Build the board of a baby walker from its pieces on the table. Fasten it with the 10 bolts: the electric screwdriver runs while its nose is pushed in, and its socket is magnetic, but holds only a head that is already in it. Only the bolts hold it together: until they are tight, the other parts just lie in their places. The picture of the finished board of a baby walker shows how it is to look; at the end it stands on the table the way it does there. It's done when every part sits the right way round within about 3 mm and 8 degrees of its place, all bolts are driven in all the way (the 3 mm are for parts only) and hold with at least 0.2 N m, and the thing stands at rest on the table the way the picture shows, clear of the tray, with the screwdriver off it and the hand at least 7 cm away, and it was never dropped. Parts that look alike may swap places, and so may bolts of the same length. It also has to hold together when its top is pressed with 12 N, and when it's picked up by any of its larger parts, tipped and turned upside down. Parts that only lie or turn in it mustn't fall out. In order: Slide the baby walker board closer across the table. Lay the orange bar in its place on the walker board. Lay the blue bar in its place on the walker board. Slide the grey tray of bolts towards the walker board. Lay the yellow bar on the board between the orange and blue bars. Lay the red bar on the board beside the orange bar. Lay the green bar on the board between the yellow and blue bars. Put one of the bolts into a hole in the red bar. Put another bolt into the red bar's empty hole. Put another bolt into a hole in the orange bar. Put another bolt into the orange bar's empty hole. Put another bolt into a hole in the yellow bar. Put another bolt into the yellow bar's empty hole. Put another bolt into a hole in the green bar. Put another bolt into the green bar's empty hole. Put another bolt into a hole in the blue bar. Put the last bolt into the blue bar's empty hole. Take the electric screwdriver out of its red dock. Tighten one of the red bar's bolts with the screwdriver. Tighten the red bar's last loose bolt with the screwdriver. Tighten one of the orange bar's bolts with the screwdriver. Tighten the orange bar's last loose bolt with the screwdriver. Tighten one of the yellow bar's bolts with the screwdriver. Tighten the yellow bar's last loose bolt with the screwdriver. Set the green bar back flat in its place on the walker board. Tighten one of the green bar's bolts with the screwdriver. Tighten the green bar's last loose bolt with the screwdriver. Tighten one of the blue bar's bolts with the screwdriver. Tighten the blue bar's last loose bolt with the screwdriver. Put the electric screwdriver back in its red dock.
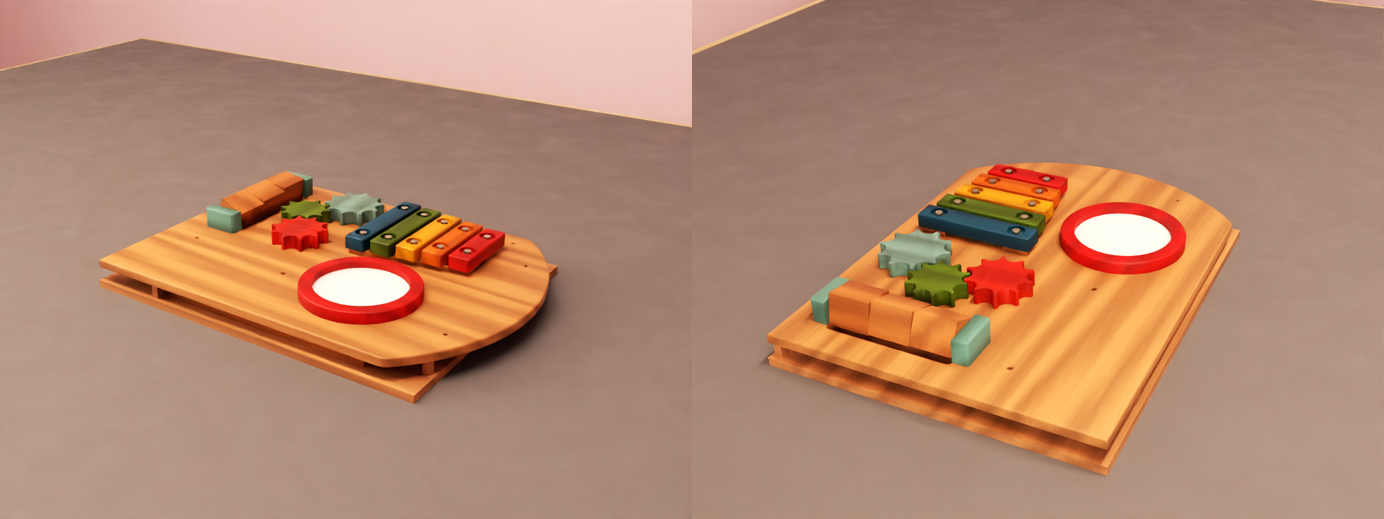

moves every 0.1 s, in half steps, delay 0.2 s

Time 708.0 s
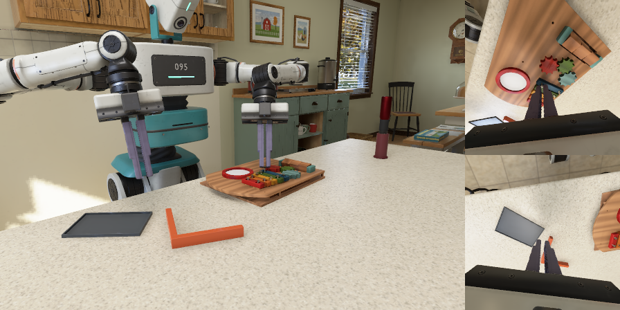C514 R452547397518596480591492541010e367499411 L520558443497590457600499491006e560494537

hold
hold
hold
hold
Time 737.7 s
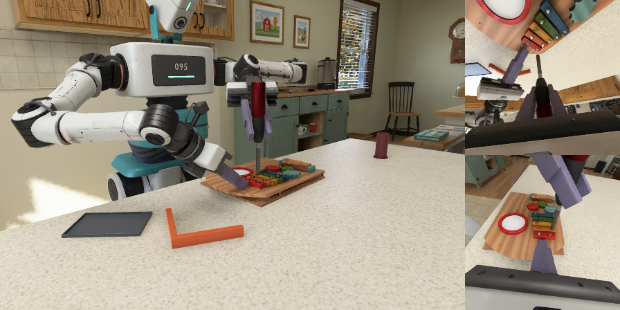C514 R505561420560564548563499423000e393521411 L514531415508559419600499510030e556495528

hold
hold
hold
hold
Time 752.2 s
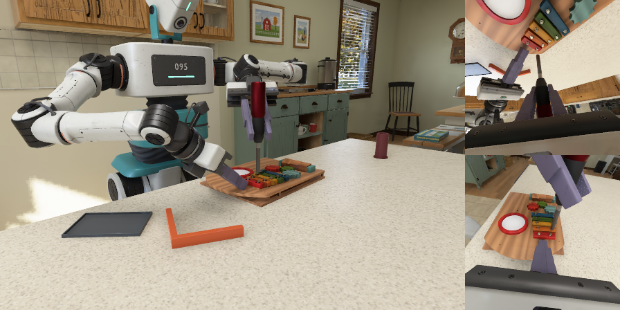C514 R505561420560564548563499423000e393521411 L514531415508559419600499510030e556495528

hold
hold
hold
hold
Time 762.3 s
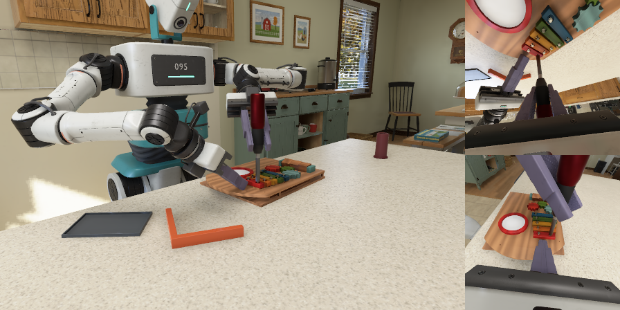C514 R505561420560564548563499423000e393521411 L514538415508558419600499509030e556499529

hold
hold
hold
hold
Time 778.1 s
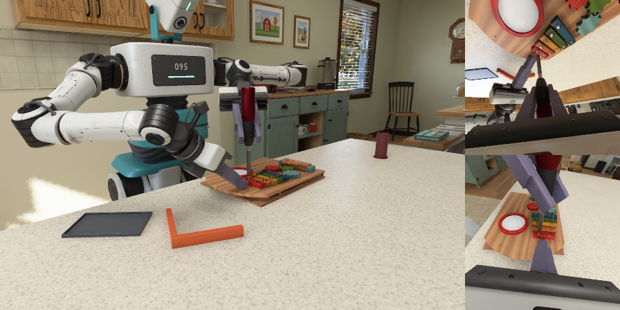C514 R505561420560564548563499423000e393521411 L509534421508558419600499509030e556497529

hold
hold
hold
hold
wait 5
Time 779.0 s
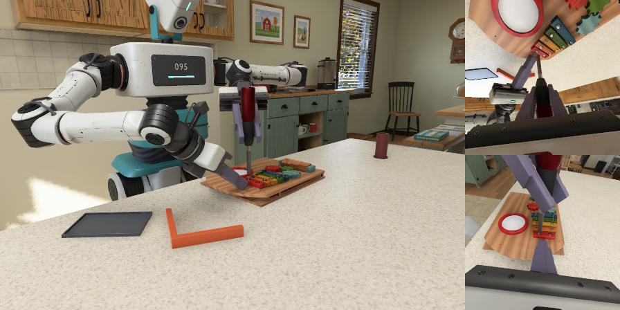C514 R505561420560564548563499423000e393521411 L509534421508558419600499509030e556497529

hold
hold
hold
hold
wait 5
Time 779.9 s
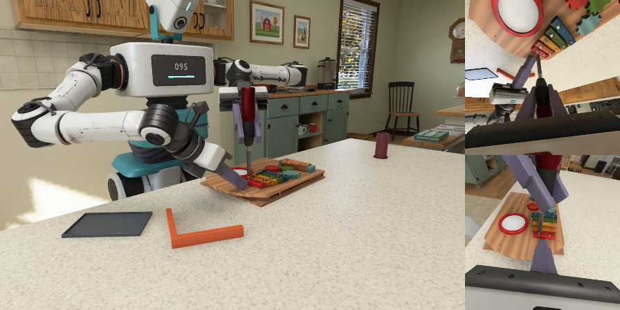C514 R505561420560564548563499423000e393521411 L509534421508558419600499509030e556497529

hold
hold
hold
hold
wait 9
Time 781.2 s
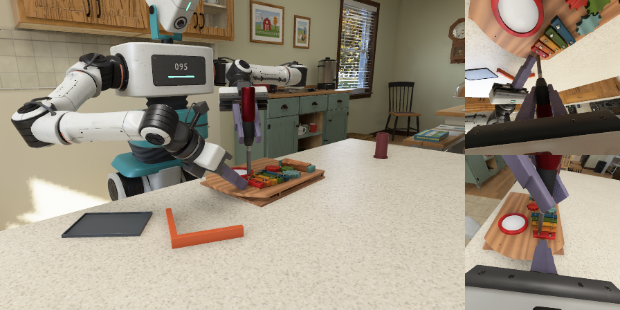C514 R505561420560564548563499423000e393521411 L509534421508558419600499509030e556497529

hold
hold
hold
hold
hold
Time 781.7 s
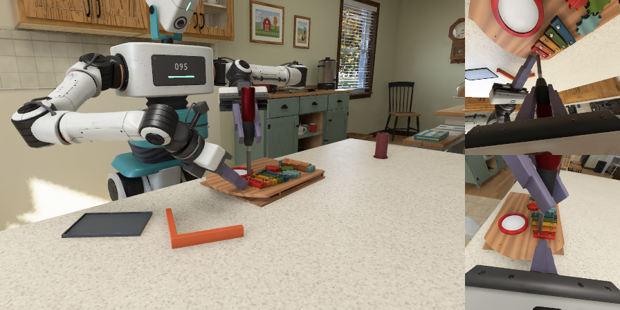C514 R505561420560564548563499423000e393521411 L509534421508558419600499509030e556497529

hold
hold
hold
hold
hold
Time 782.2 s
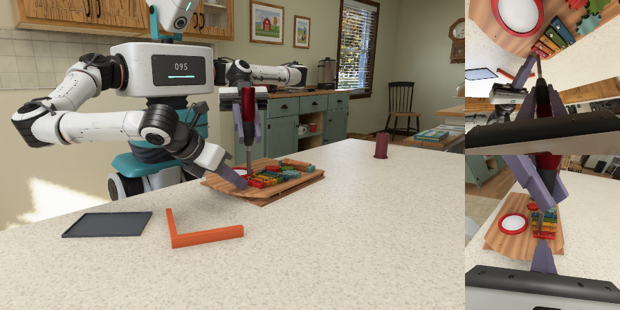C514 R505561420560564548563499423000e393521411 L509534421508558419600499509030e556497529

hold
hold
hold
hold
hold
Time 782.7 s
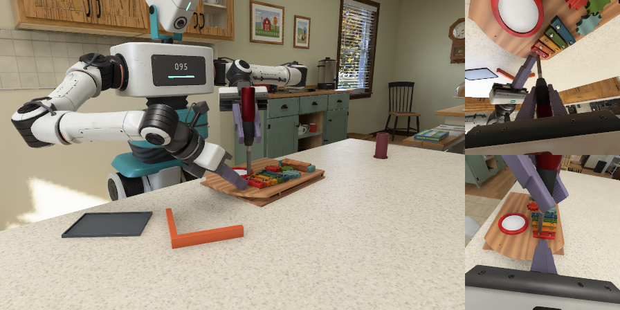C514 R505561420560564548563499423000e393521411 L509534421508558419600499509030e556497529

hold
hold
hold
hold
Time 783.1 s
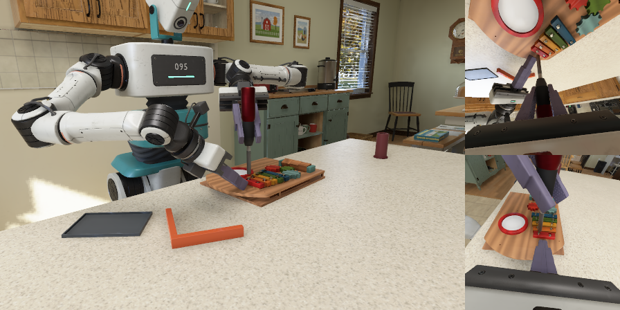C514 R505561420560564548563499423000e393521411 L509534421508558419600499509030e556497529

hold
hold
hold
hold
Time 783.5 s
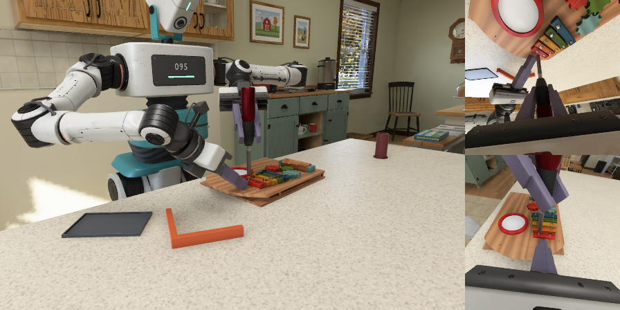C514 R505561420560564548563499423000e393521411 L509534421508558419600499509030e556497529

hold
hold
hold
hold
hold
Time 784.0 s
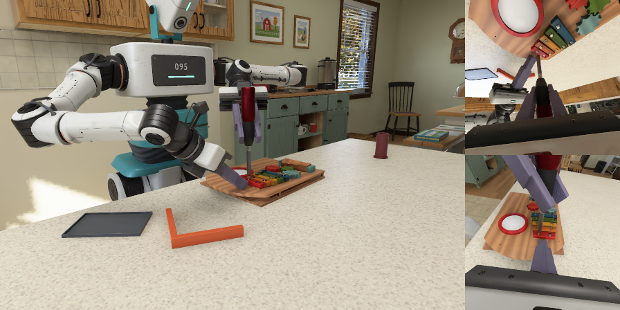C514 R505561420560564548563499423000e393521411 L509534421508558419600499509030e556497529

hold
hold
hold
hold
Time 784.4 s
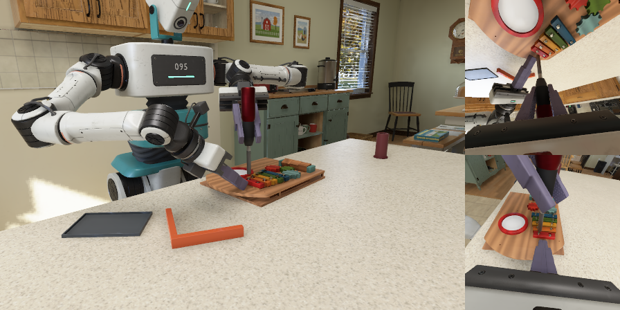C514 R505561420560564548563499423000e393521411 L509534421508558419600499509030e556497529

hold
hold
hold
hold
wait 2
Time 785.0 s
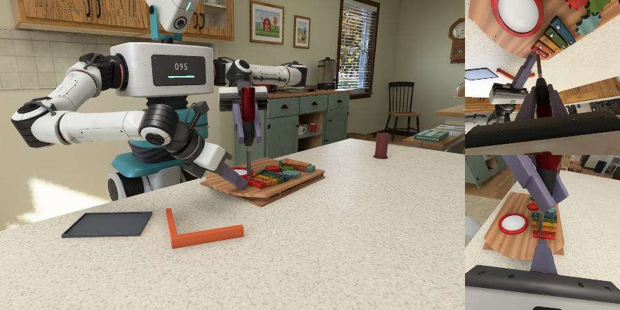C514 R505561420560564548563499423000e393521411 L509534421508558419600499509030e556497529

hold
hold
hold
hold
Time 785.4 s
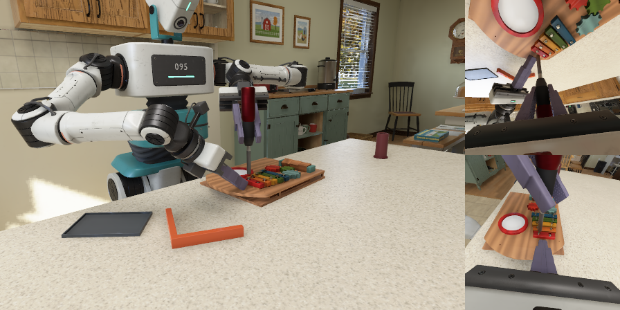C514 R505561420560564548563499423000e393521411 L509534421508558419600499509030e556497529

hold
hold
hold
hold
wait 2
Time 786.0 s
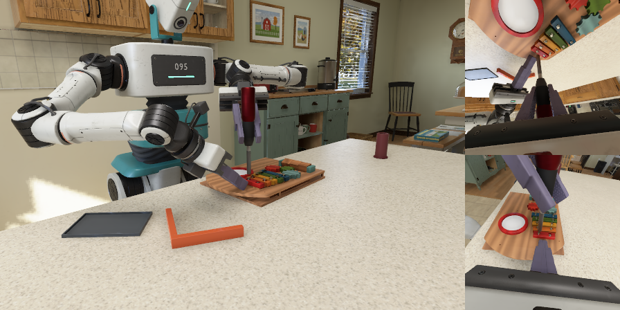C514 R505561420560564548563499423000e393521411 L509534421508558419600499509030e556497529

hold
hold
hold
hold
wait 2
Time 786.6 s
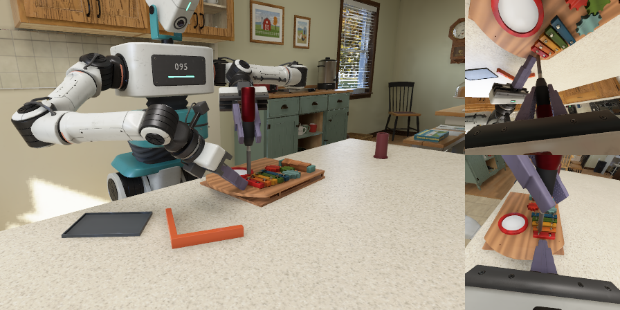C514 R505561420560564548563499423000e393521411 L509534421508558419600499509030e556497529

hold
hold
hold
hold
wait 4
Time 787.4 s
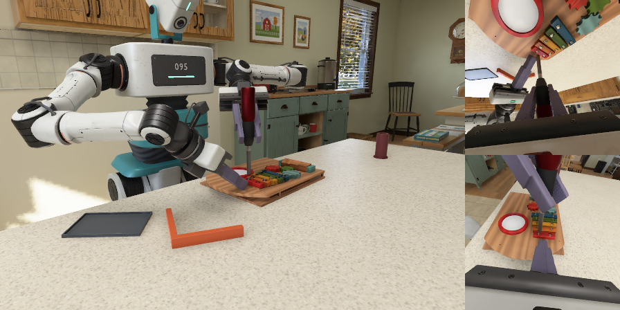C514 R505561420560564548563499423000e393521411 L509534421508558419600499509030e556497529

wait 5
L500500500
L502504501
L500510503
L500508503
L500504500
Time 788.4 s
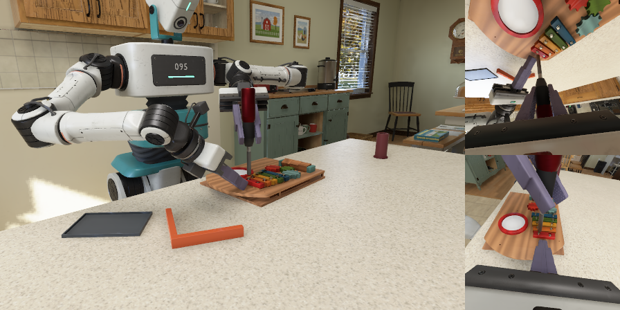C514 R505561420560564548563499423000e393521411 L509536421508558419600499509030e556498530

L500504500
L499504502
L499502502
L500502500
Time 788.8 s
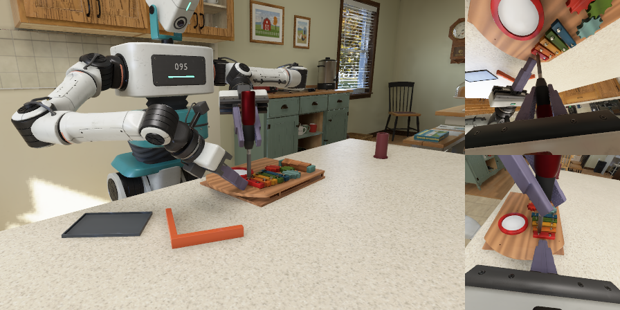C514 R505561420560564548563499423000e393521411 L509536421508558419600499509030e556499530

hold
L498502499
L497504497
L497506497
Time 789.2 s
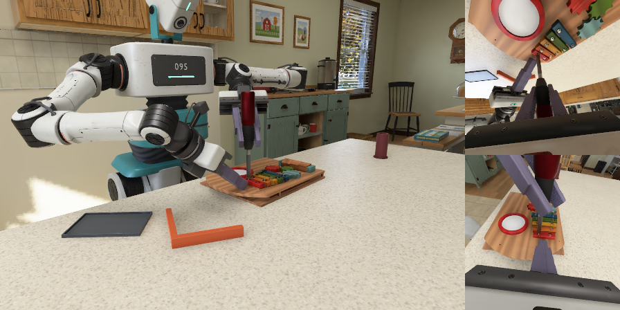C514 R505561420560564548563499423000e393521411 L509536421508558419600499509030e556499530

L498508499
L498510499
hold
hold
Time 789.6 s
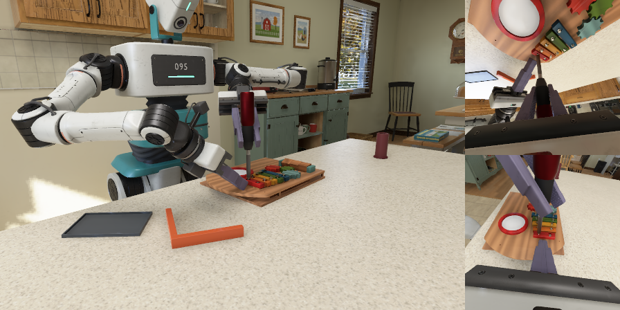C514 R505561420560564548563499423000e393521411 L509537421509558419600498509030e556499529

L498508499
L500508497
hold
hold
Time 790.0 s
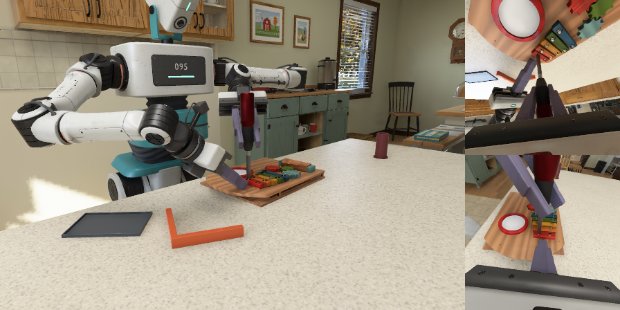C514 R505561420560564548563499423000e393521411 L509537421509559419600498509030e556499529

L498508499
hold
hold
L498510496
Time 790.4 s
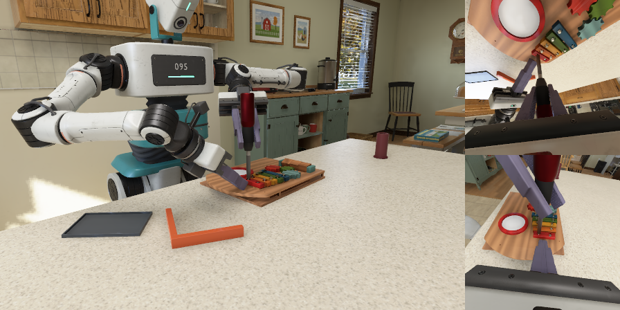C514 R505561420560564548563499423000e393521411 L509537421509558419600498509030e556499529

hold
hold
hold
hold
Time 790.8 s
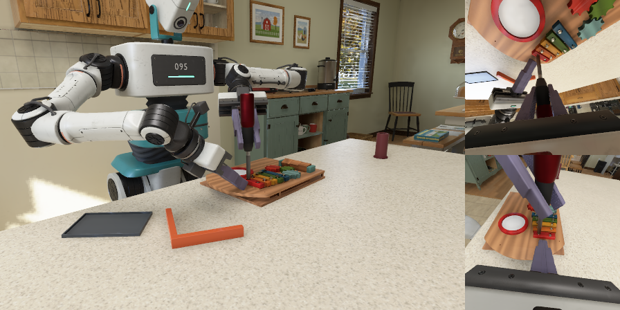C514 R505561420560564548563499423000e393521411 L509538421509559419600498509029e556499529

hold
L497510497
L497510497
hold
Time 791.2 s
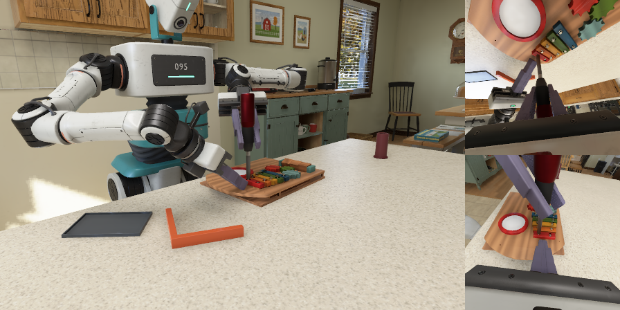C514 R505561420560564548563499423000e393521411 L508538421509558419599498510029e556500529

L500508497
hold
hold
hold
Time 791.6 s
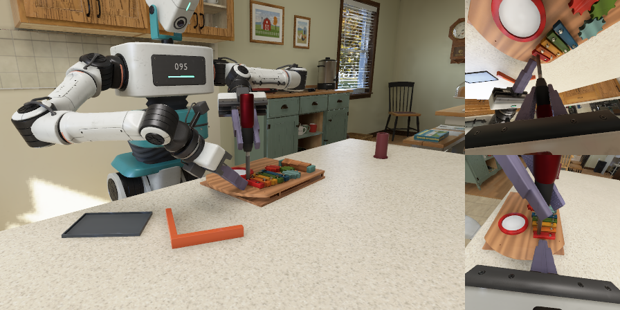C514 R505561420560564548563499423000e393521411 L508538421509559419600498509029e556499529

hold
hold
hold
hold
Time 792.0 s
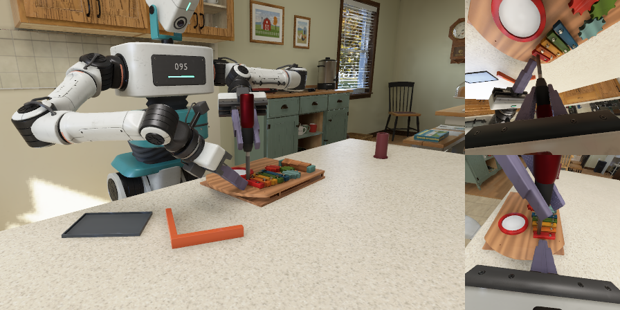C514 R505561420560564548563499423000e393521411 L508538421509559419600498509029e556499529

hold
hold
L501510498
hold
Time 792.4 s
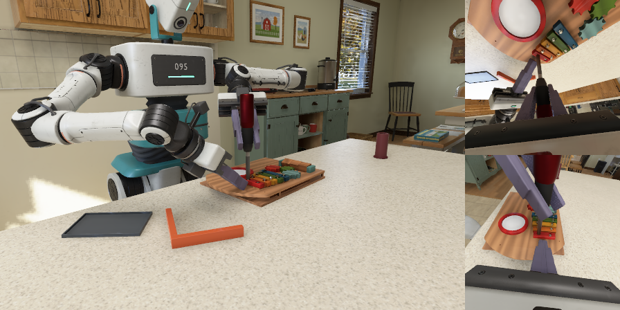C514 R505561420560564548564499423000e393521411 L508538421508559419600498509029e556499529

hold
hold
hold
hold
